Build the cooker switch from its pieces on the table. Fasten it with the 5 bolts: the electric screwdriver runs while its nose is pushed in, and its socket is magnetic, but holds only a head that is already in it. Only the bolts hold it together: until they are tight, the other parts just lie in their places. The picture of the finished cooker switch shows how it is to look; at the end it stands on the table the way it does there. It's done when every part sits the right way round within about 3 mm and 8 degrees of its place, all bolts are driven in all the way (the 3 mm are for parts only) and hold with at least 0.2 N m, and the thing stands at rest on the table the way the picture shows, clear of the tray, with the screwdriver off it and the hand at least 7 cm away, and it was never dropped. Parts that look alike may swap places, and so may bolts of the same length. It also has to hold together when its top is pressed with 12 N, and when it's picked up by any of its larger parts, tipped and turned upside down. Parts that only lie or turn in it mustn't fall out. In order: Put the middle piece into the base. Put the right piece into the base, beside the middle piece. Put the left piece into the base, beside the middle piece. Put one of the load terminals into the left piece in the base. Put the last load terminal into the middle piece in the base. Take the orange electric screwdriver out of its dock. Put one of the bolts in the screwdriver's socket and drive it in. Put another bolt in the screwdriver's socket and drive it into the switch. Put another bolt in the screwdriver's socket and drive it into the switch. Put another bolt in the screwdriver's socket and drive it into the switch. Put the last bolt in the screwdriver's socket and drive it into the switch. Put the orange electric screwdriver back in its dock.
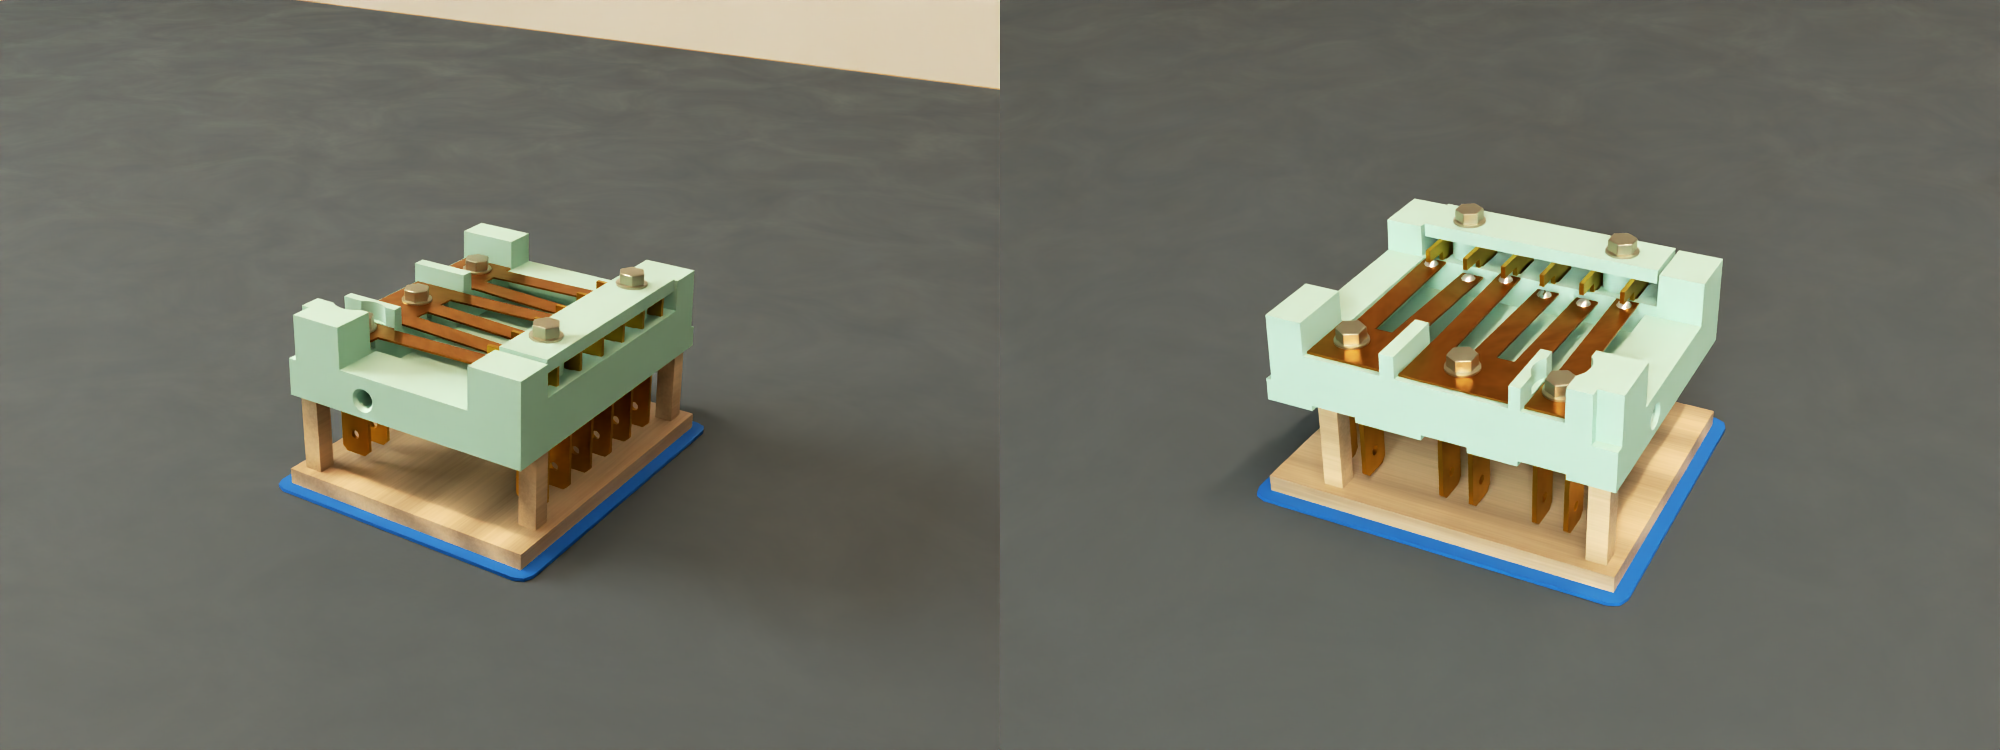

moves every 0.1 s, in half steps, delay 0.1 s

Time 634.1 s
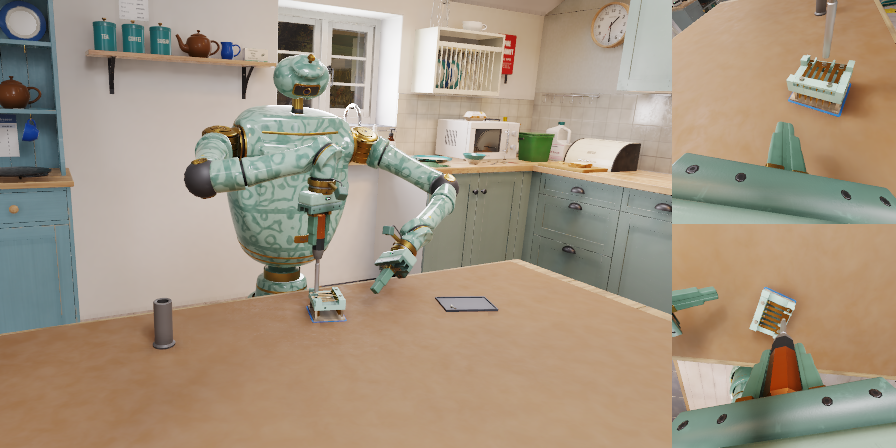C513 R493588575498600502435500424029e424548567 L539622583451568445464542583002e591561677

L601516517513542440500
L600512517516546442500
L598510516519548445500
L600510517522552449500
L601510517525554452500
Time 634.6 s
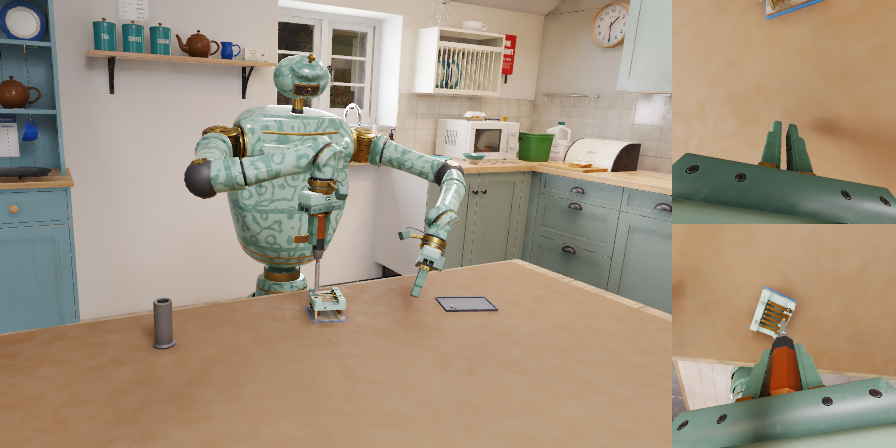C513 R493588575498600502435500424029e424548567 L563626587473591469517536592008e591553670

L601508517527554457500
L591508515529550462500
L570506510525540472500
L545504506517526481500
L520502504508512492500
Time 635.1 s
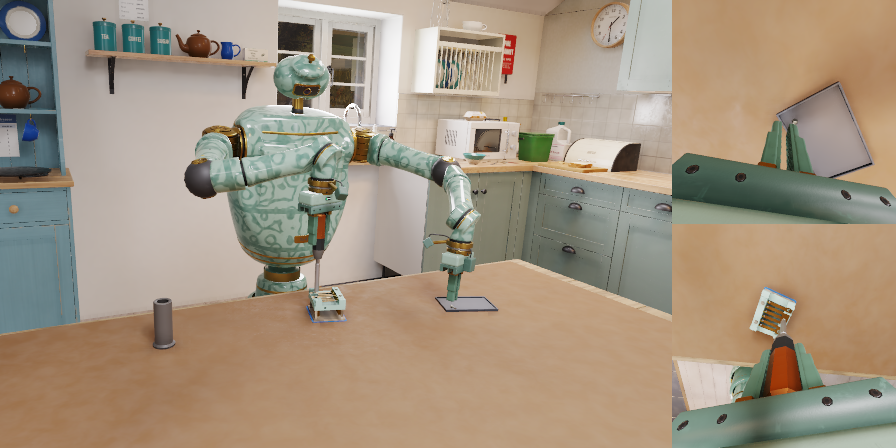C513 R493588575498600502435500424029e424548567 L587628590498600498562503579008e586551660

L504500502
hold
hold
hold
hold
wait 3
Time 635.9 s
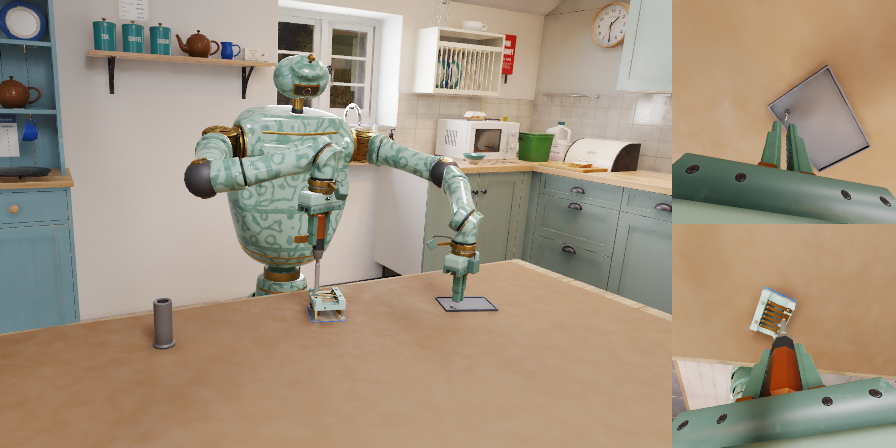C513 R493588575498600502435500424029e424548567 L588628590500600500564500577008e585551659

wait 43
L496502505
L492504509500498500505
L488512512501496498500
L486520513
L489520511500498500500
L495516507
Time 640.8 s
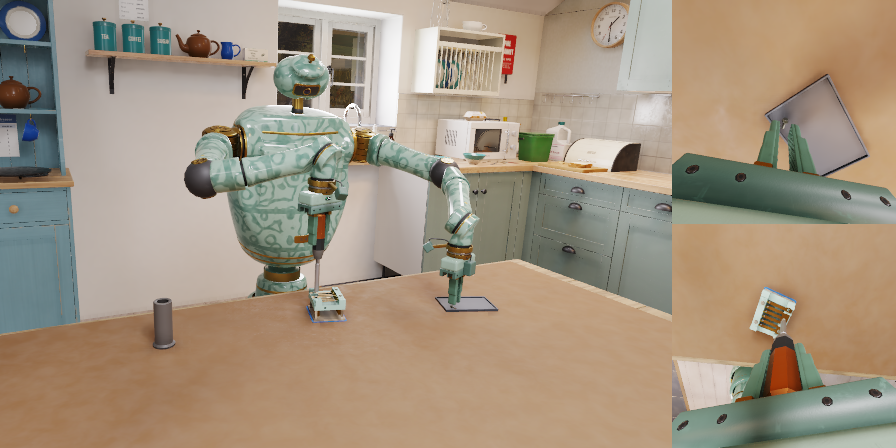C513 R493588575498600502435500424029e424548567 L585632593500600500562500578013e586552661

L499510502
hold
L498500499
L500500500498500499496
hold
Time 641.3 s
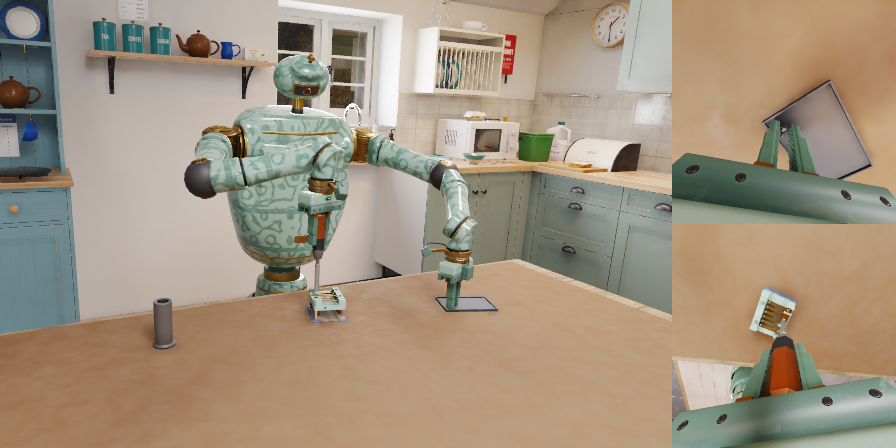C513 R493588575498600502435500424029e424548567 L585633593500600500562500578010e586553661

L499500502500500500497
hold
hold
L499500506
L501500509
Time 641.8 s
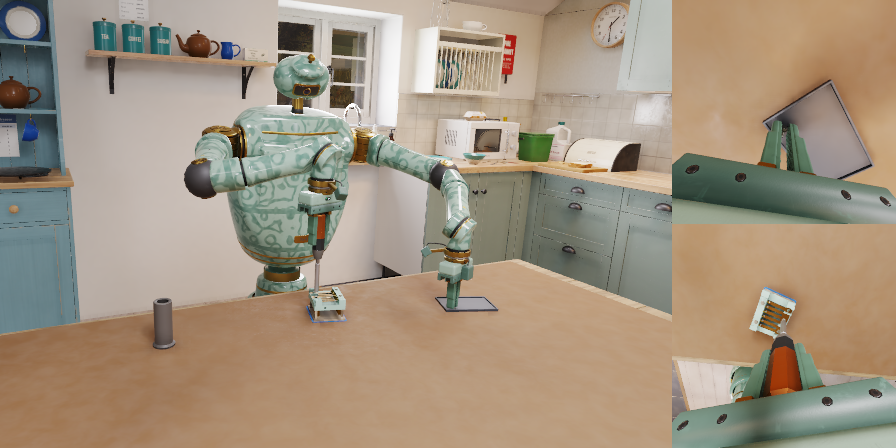C513 R493588575498600502435500424029e424548567 L585633593500600500562500578008e586553661

L502500512
L503498514
L504498517
L504498517
L503498514
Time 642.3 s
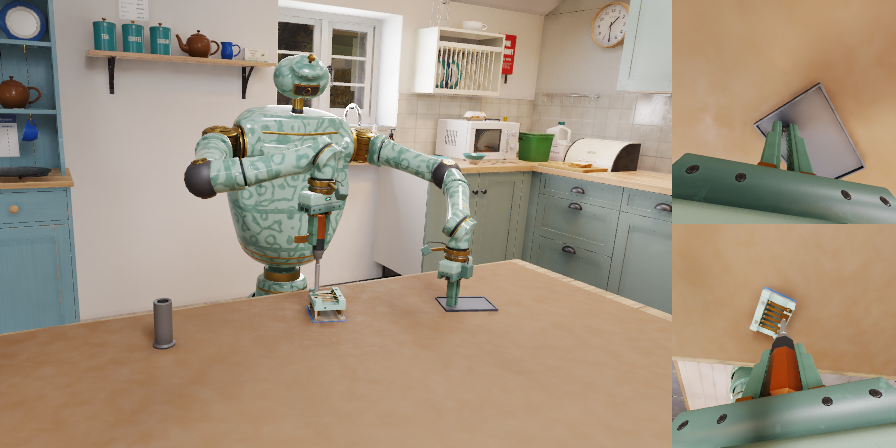C513 R493588575498600502435500424029e424548567 L586633597500600500562500578008e588553665

L502500512500500500506
hold
hold
hold
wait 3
L500494500
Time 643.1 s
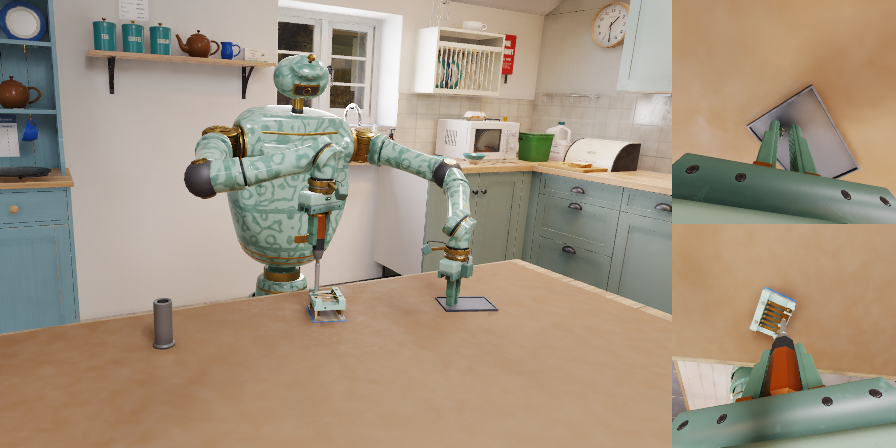C513 R493588575498600502435500424029e424548567 L586634598500600500562500578014e589553666

L503488499
L509480493
L516476487
L518478488
L515484491
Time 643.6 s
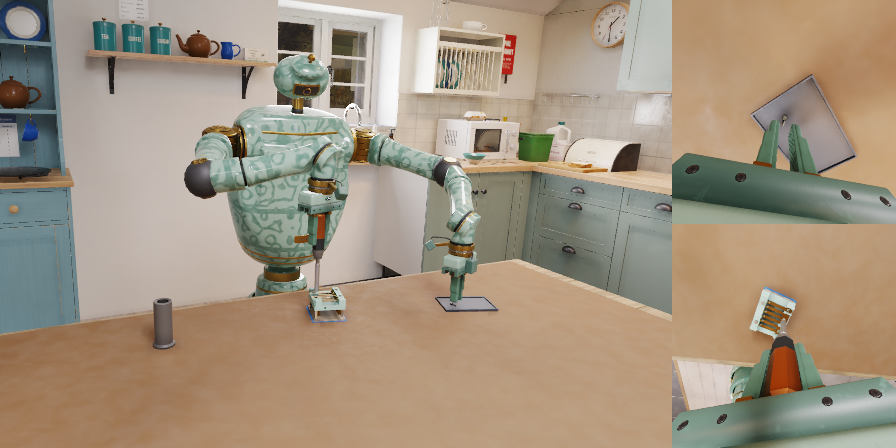C513 R493588575498600502435500424029e424548567 L590629596500600500562500578014e589551665

L508492492
L502496496e497492492
hold
hold
hold
